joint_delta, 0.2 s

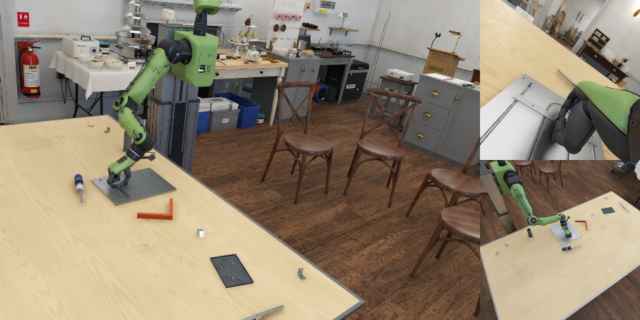R joints -1 42 82 -82 91, 387 -561 768, 1 -8 -100, -1 -100 8, 0, tips 18 35 106, 19 54 107, 7 45 63, -10 43 56. Torso joints 719. Base. Camera 1839 -1248 1657, -67 62 -40, 62 77 15

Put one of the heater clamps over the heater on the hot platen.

R499504510489499501t500508496i501494497m500500500r500500501 B500500500
